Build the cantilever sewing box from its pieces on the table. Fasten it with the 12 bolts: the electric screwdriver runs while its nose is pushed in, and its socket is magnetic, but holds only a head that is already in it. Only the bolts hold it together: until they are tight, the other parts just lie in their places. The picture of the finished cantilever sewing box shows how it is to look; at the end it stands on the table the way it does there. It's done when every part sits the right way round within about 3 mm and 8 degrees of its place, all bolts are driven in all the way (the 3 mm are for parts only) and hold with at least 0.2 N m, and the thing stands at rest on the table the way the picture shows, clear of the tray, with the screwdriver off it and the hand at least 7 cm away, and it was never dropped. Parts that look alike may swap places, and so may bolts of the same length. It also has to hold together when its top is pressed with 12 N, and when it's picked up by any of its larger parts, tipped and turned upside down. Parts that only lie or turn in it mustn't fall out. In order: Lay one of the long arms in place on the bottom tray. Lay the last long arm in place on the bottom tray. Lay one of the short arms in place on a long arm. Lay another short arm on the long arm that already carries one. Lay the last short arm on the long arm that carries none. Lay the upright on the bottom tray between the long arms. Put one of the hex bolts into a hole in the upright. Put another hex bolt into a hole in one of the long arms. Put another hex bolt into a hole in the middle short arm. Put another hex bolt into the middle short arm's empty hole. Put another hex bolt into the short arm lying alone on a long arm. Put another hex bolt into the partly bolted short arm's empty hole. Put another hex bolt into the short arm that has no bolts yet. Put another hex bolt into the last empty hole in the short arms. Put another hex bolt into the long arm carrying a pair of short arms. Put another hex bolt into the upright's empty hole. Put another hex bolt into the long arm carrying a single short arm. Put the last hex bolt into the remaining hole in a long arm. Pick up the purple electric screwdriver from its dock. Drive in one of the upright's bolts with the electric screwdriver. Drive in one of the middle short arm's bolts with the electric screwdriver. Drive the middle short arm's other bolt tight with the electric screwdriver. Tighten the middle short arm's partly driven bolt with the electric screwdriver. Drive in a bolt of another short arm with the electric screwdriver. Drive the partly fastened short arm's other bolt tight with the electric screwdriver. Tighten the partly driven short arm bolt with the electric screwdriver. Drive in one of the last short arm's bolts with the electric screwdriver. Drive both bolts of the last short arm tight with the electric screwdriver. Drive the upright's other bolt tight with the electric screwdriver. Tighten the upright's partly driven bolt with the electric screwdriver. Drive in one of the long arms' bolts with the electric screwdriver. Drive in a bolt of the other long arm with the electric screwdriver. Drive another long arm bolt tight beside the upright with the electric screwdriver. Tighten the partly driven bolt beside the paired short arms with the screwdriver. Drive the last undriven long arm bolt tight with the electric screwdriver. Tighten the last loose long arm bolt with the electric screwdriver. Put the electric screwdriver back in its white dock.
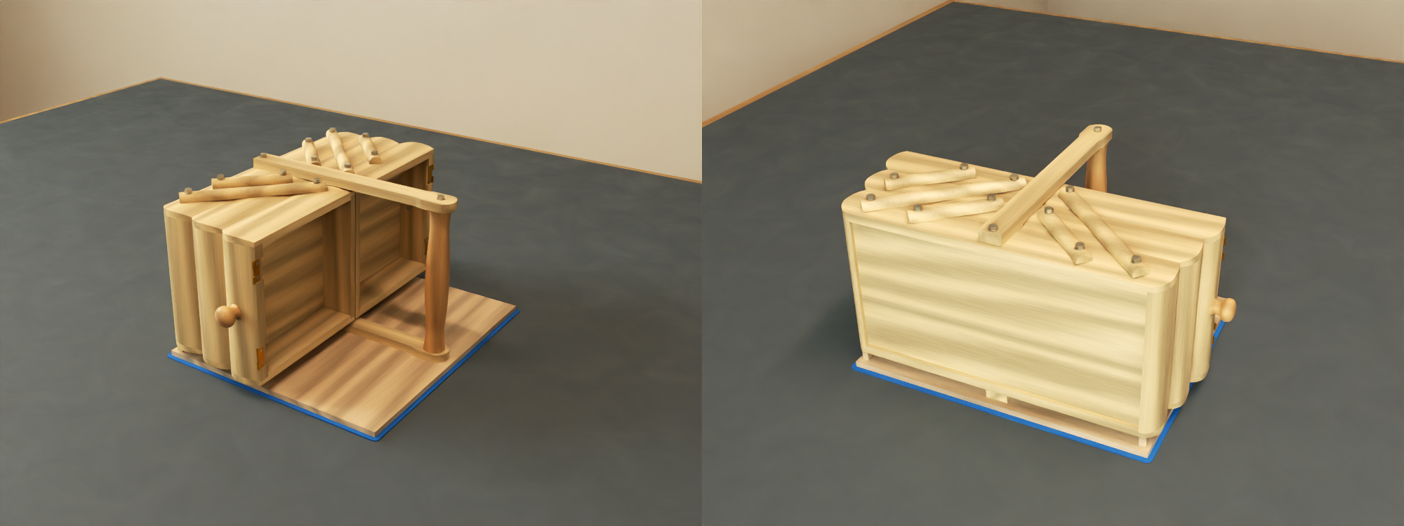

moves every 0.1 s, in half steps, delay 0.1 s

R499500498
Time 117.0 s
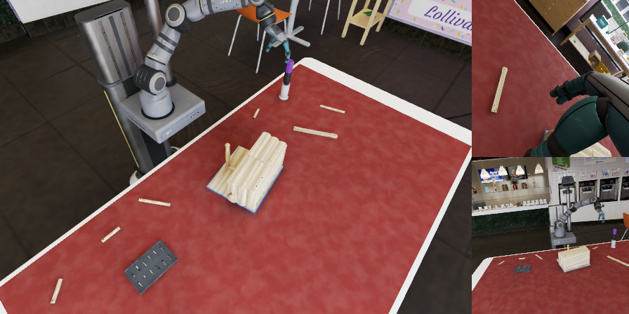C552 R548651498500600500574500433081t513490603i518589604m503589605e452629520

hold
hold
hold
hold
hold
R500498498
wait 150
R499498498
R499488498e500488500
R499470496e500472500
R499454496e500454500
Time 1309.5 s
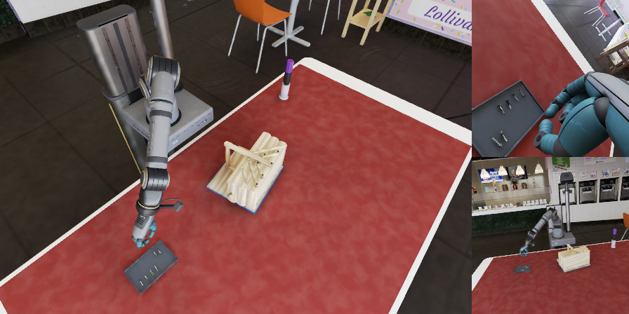C552 R440706329504600501444503417000t515531591i516548592m505536562e453624423

R427586446480532479500
R446590458482526481500
R464586471485520486500
R481572483
R492554492
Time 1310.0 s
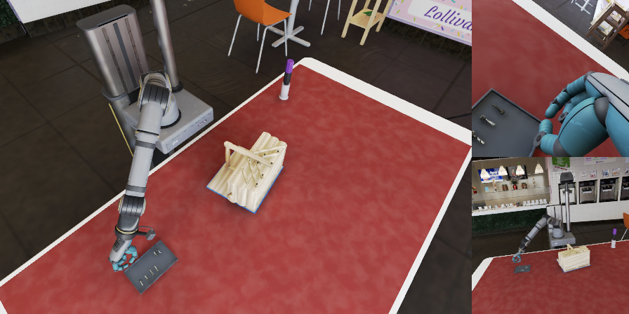C552 R425724317518597485427503432000t515531591i516548592m505536562e446638410

R499530498498502500500
hold
R502502500
hold
hold
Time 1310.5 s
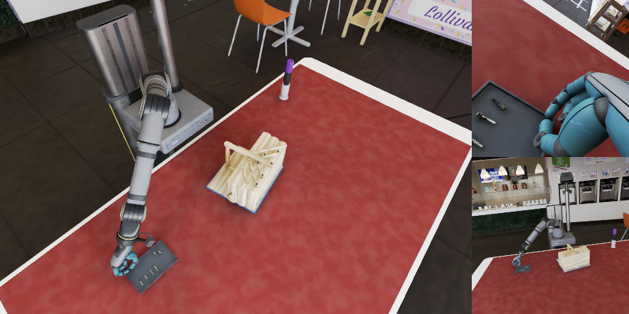C552 R424731316519597482425503434000t515531591i516548592m505536562e446643408

hold
B500501500
B500510500
B500525500
B500540501
B500549501
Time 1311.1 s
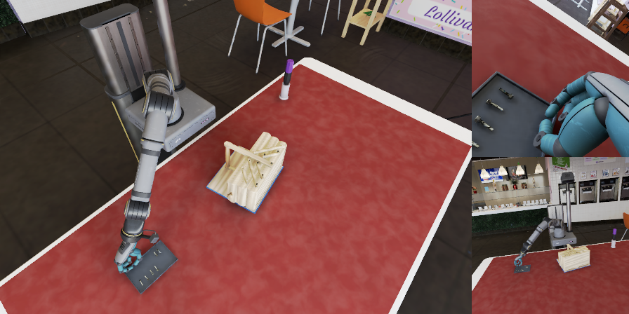C552 R428732321519597483425503434000t515531591i516548592m505536562e449643411

B500550501
B500542500
B500528500
hold
hold
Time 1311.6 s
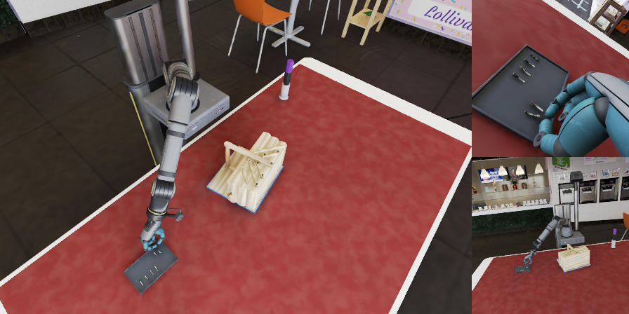C552 R442731337519597482425502433000t515531591i516548592m505536562e464643427

hold
R500500500
hold
hold
hold
hold
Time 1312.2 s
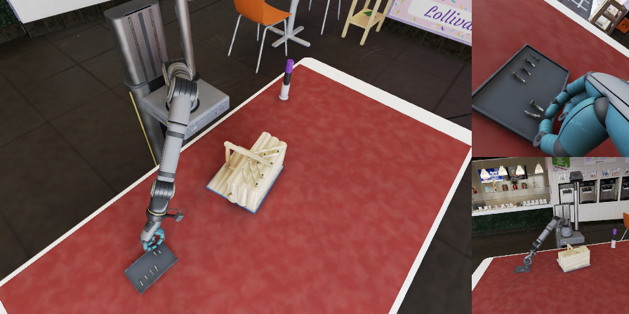C552 R442732336519597482425503433000t515531591i516548592m505536562e465643428

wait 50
R503488505500506500500
R506472510501514502500i499501500
R514460528505528503500t500494500i499506500
R522454546507544506500t499488501i498512499
R531454569509560506500t499484500i498516499
R538454583511572507500t498482502i498518501
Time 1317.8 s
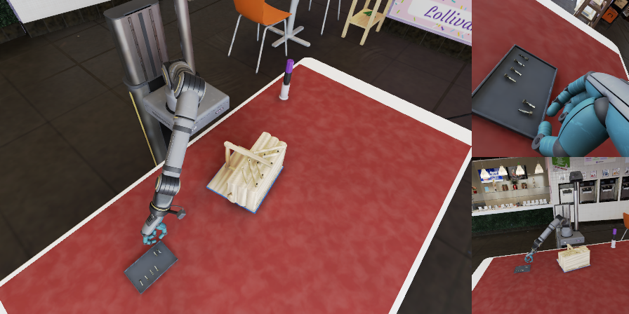C552 R444726340515597482416503446006t514526591i515553592m505536562e472640431

R542460592513580507500t499485506i499517507
R547470595515582506500t499488505
R549480598518582504500
R549488598518582502500t500496502
R545498597516582500500
